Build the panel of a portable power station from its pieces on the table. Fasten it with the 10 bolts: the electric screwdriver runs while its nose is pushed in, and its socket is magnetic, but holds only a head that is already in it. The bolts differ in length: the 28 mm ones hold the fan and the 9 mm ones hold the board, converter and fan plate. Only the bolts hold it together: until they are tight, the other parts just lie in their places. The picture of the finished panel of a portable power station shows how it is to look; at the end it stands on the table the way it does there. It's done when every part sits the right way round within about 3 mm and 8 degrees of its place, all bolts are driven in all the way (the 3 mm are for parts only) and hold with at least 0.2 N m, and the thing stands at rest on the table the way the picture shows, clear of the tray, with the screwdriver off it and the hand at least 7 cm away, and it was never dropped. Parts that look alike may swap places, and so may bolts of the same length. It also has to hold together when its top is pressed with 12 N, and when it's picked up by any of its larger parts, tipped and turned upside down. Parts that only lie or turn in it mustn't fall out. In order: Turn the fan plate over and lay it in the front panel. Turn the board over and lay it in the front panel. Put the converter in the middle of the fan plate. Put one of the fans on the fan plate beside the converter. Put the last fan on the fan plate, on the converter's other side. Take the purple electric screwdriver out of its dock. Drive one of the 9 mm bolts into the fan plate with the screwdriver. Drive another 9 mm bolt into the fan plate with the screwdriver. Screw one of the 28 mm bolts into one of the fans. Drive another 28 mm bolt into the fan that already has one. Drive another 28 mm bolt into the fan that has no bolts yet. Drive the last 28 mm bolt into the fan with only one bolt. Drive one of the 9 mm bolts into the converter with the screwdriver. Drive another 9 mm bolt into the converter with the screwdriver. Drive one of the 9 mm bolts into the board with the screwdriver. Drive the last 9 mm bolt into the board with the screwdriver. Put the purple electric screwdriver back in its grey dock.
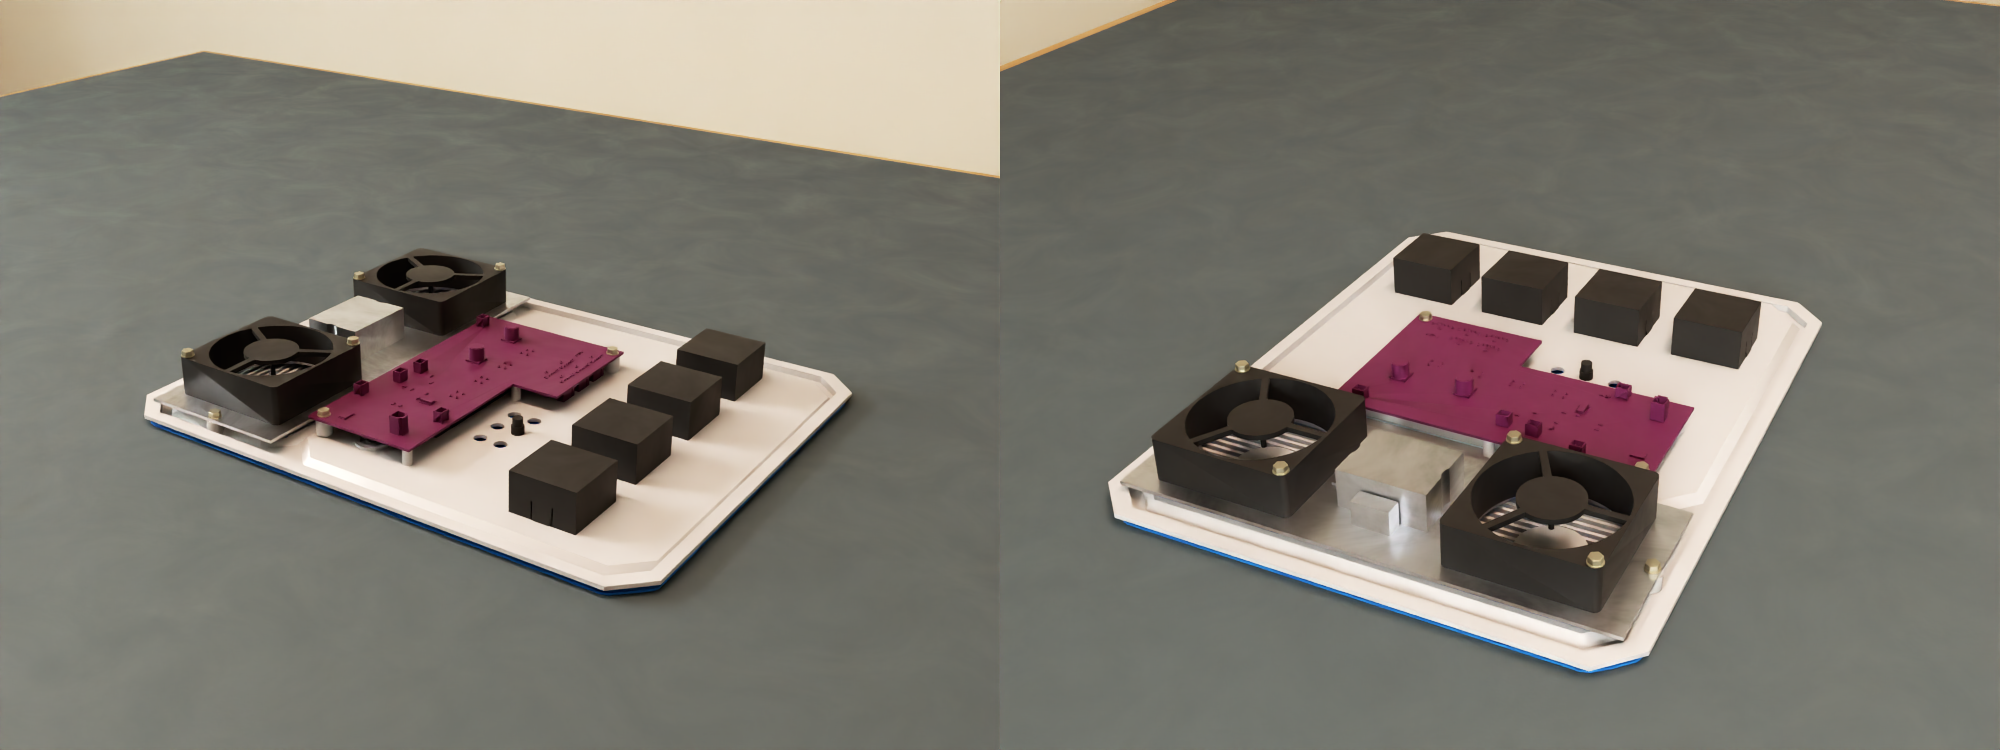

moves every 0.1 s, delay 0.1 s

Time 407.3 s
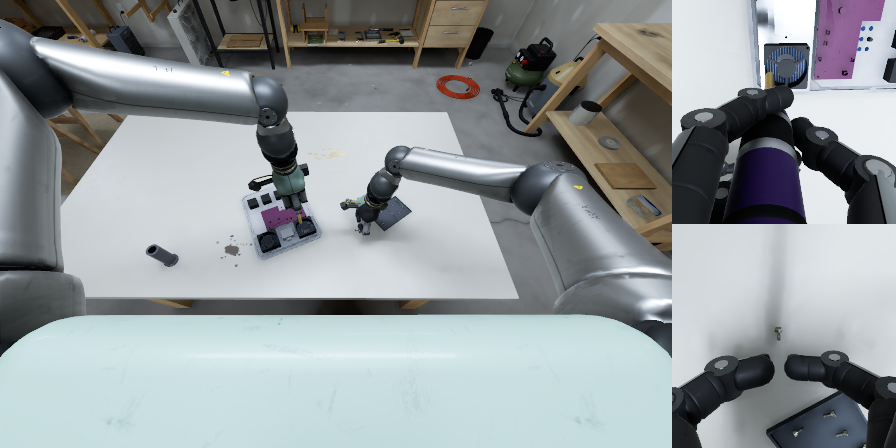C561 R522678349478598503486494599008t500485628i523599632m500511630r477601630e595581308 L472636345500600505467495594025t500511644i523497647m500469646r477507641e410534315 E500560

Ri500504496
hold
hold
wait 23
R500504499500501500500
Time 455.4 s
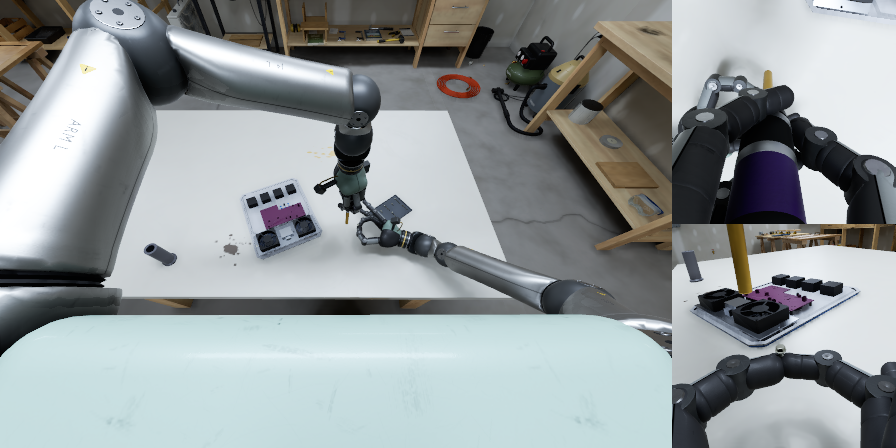C561 R520671342407503535535500594000t500491628i523589640m500504631r477578645e613612263 L514634343499600506453494588024t500511644i523497647m500469646r477509639e449533321 E500560

L519497502500496499500r500501500
L510497500500498499500
L503498500
hold
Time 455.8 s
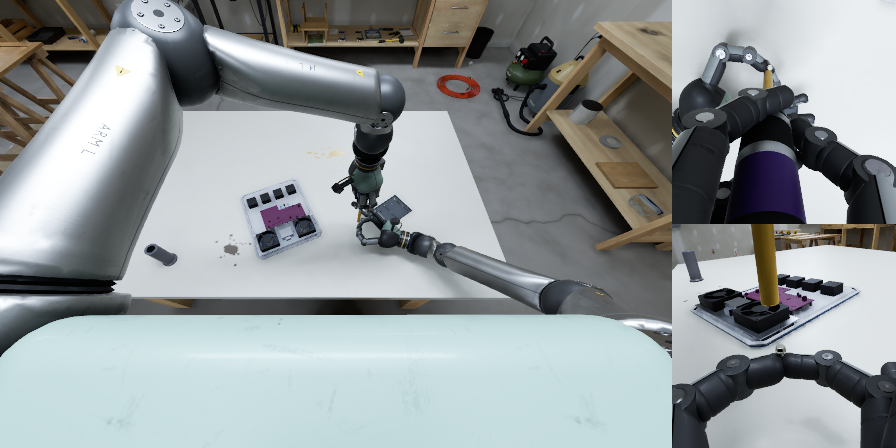C561 R520671342407503535535500594000t500491628i523589640m500504631r477578645e613612264 L520633344499600506449494586024t500511644i523497647m500469646r477508640e455533320 E500560

Lr500502499
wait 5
Rm500495498
hold
L499498498500499500500
Lt500482491
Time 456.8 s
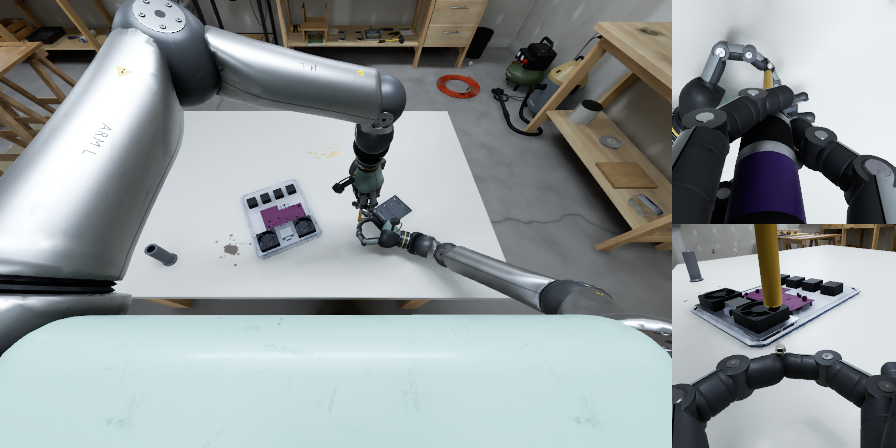C561 R520671342407503535535500594000t500491628i523589640m500504631r477578645e613612264 L520633344499600506449494586024t500511644i523497647m500469646r477509640e455533320 E500560

L499498499500500500500
hold
Lt500481490r500502498
hold
Lr500502499
Lr500501500
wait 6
Lr500502499
hold
L499501498500501500500
L499504498500503500500
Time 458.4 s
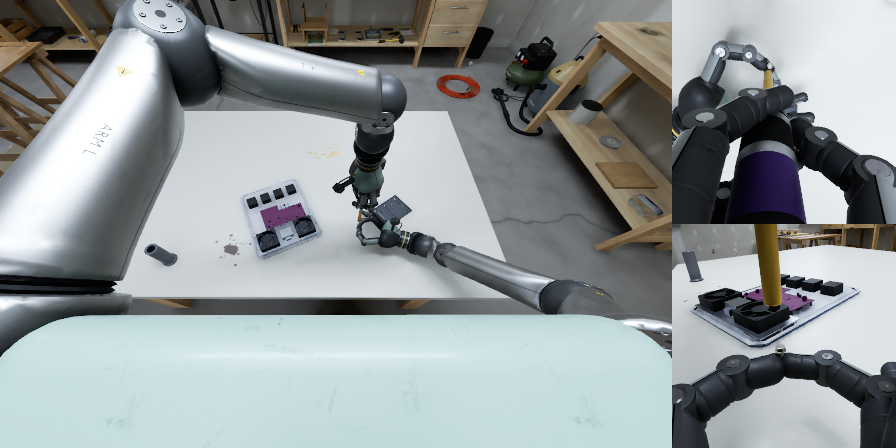C561 R520671342406503535535500594000t500491628i523589640m500504631r477578645e613612264 L520633344499600506449494586024t500511644i523497647m500469646r477509640e455533320 E500560

L499508498501505499500
L498512499501507499500
Rm500495497 L498512499501506499500
L500508499501503499500
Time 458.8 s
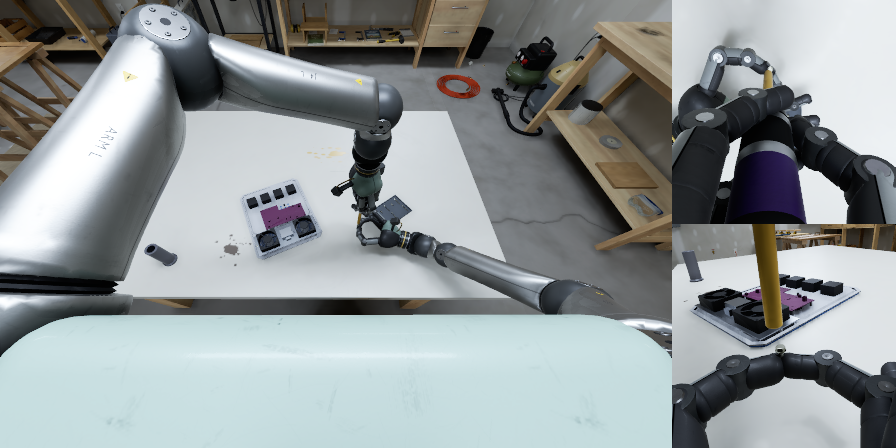C561 R520671342407503535535500594000t500491628i523589640m500504631r477578645e613612264 L520638344500600507456493590024t500511644i523497647m500469646r477509640e455536321 E500560

Rt500503498m500497499 L500504499
Ri500502498m500498499r500504498 L499502500
Ri500504497r500507497
Rr500508496 L498499497
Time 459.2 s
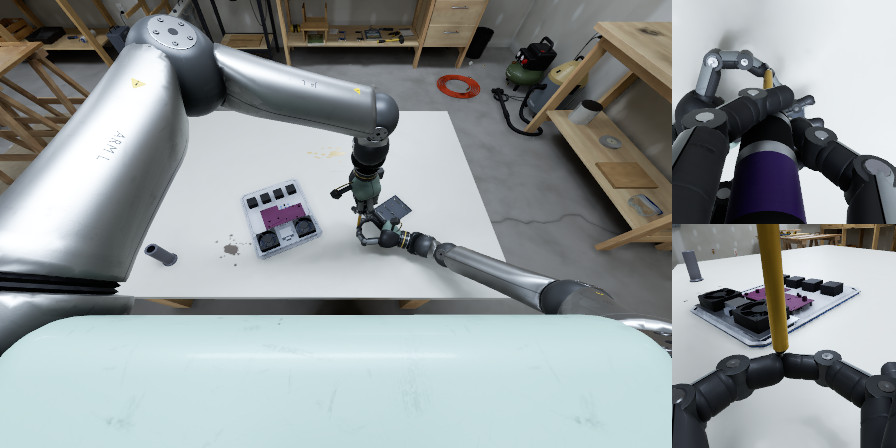C561 R520672342407503535535500594000t500491628i523589640m500504631r477580644e613612264 L520641345501600508458493590024t500511644i523497647m500469646r477509640e455537321 E500560

Ri500499500 L499499497e503497499
Ri500499501r500503498 L500499499r500501499
Ri500498501r500502498 L500499499500498500500
Rr500502499 L497499499500494500500
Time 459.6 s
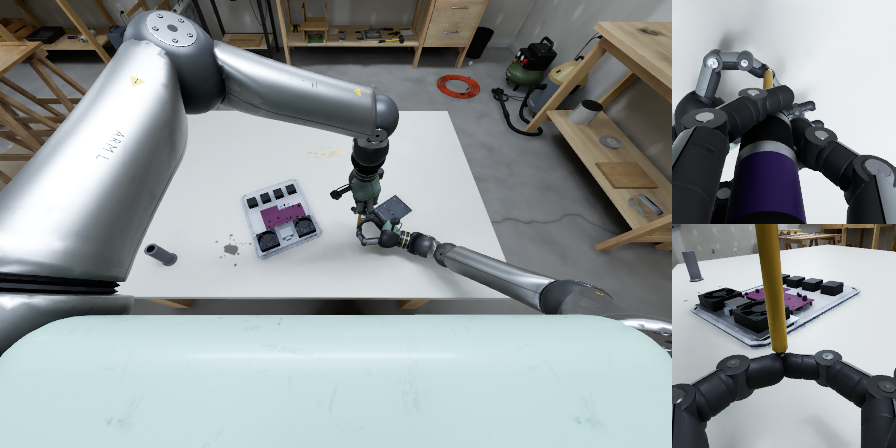C561 R520671342407503535535500594000t500492628i523591639m500505631r477586641e613612264 L520641344501600508457493590024t500511644i523497647m500469646r477509639e455536321 E500560

Ri500501499 L497499498500492500500
Ri500499500m500497499 L498499497500493500500
L500499498500499500500
L500499500500509500500
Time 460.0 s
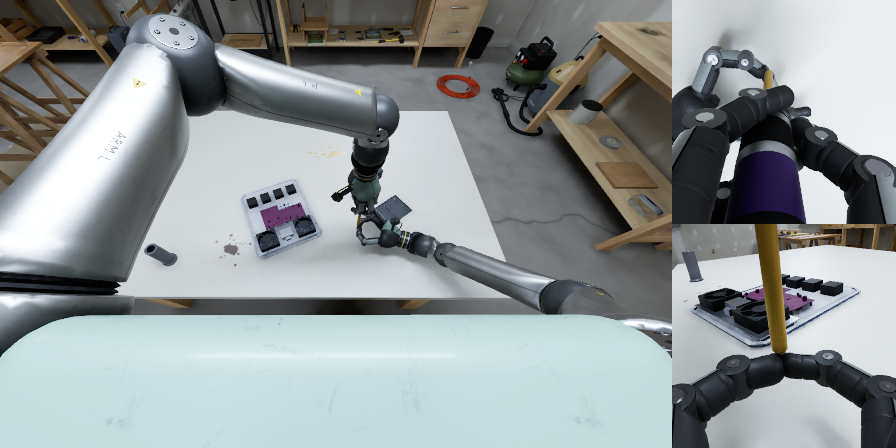C561 R520671342406503535535500594000t500491628i523589639m500505631r477588640e613612263 L520641344499600508449493586024t500511644i523497647m500469646r477509639e456537321 E500560

L500498500500515500500
Rt500504498m500496499 L500498498500516499500
Ri500498501m500496498r500499500 L500498498
Rt500505497i500496502m500495497r500498501 L499498499499497500500
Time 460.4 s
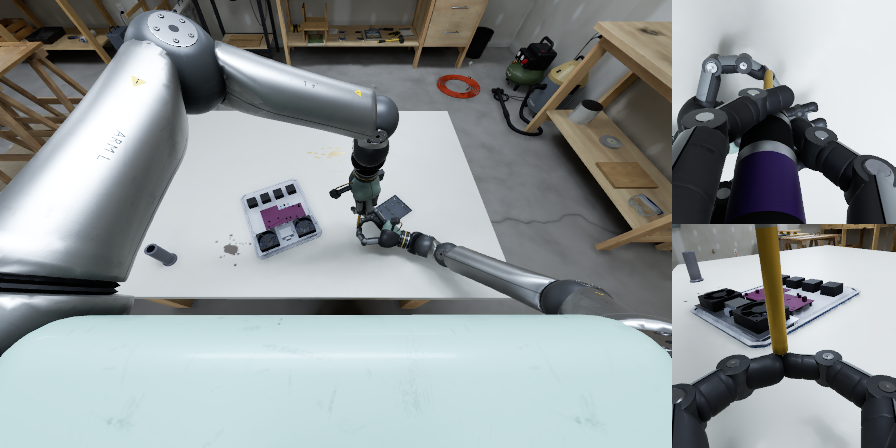C561 R520671342406503535535500594000t500491628i523588640m500505631r477588640e613612264 L520641344501600508467493594024t500511644i523497647m500469646r477509639e455536321 E500560

Ri500495503m500494497r500496502 L499498499499493500500
Ri500495503r500494503
Ri500495503r500494503
Ri500495502r500494503 L499497499
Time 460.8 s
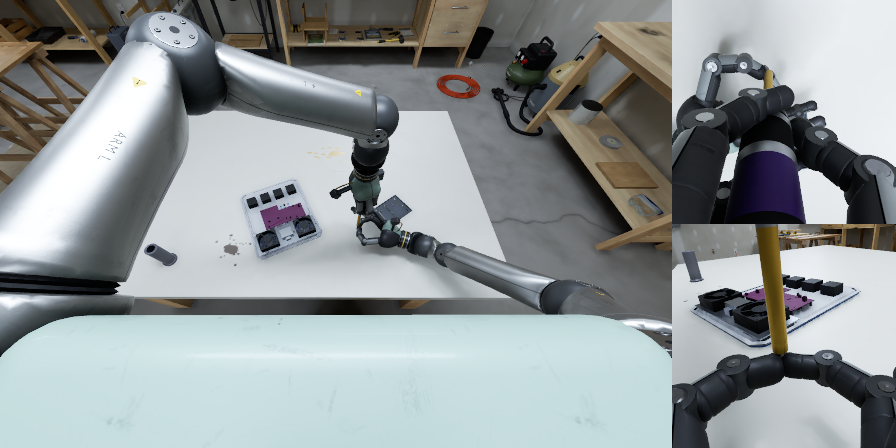C561 R520671342406503535535500594000t500492628i523583643m500505631r477583643e613612263 L520641344500600508461493592024t500511644i523497647m500469646r477509639e455536321 E500560

Ri500496502
R499499499 L499497499
hold
hold
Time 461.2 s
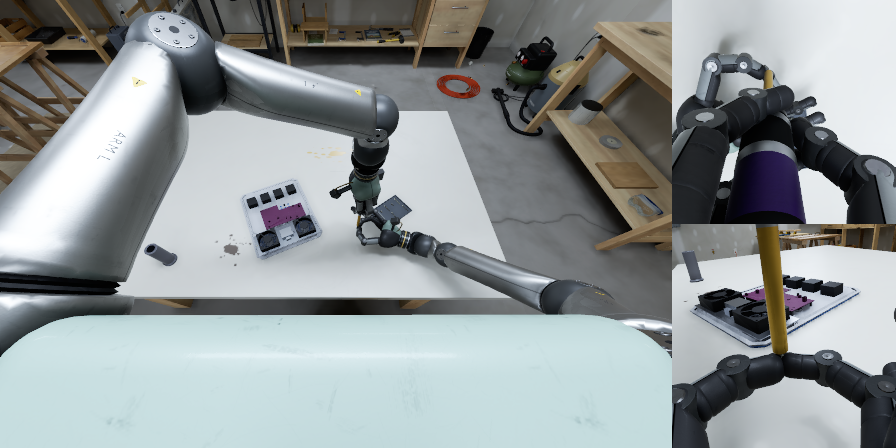C561 R520671342406503535535500594000t500492628i523578645m500505631r477579645e613612264 L520641344500600508461493592024t500511644i523497647m500469646r477509639e455536321 E500560

Rr500499500
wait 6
Li500501499
hold
hold
Li500501500
hold
hold
R499500499t500503498m500496498
Rt500501500m500499500
Rt500499500m500501500
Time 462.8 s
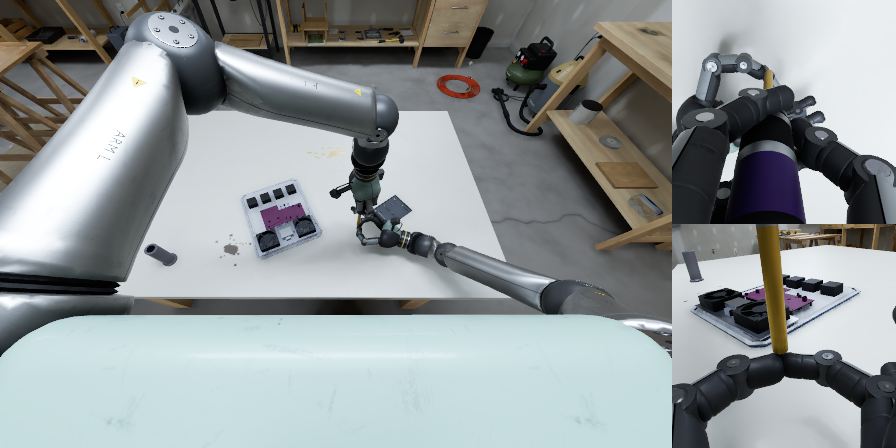C561 R520671342407503535535500594000t500491628i523578645m500505631r477578645e613612263 L520641344500600508461493592024t500511644i523497647m500469646r477509639e455536321 E500560

hold
Rt500498500m500502500
Rt500498500m500502500
Rt500495500m500505500 Lr500500501
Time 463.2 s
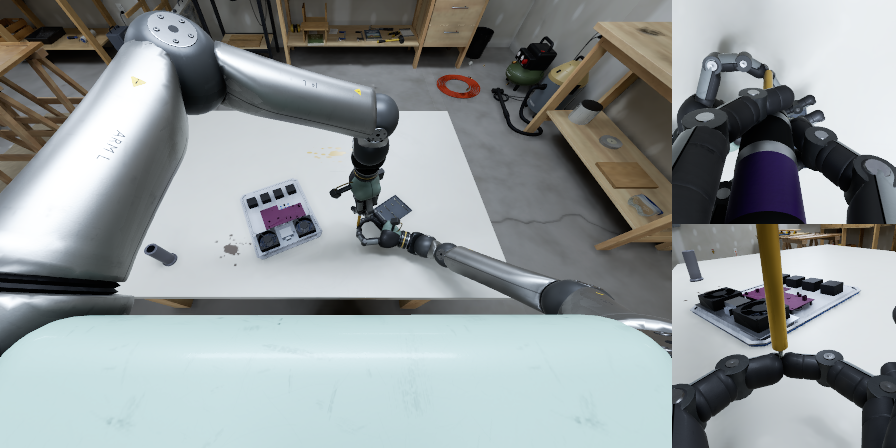C561 R520671342406503535535500594000t500490628i523578645m500506631r477578645e613612264 L520641344501600508461493592024t500511644i523497647m500469646r477509639e455536321 E500560

Rt500495500i500511494m500507500r500511494
Ri500514492r500514492 Lr500501500
Ri500514492r500518490 Lr500502499
Ri500513491r500514491
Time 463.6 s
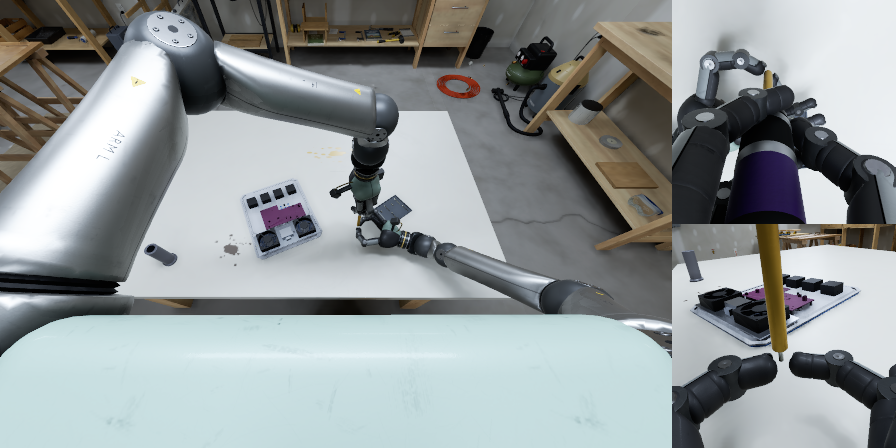C561 R520671342406503535535500594009t500486628i523588640m500512631r477588639e613612264 L520641344501600507461493592024t500511644i523497647m500469646r477509640e455536321 E500560

Ri500510492r500510493
Ri500508493r500505496
Ri500505496
Rr500503497 L497497499
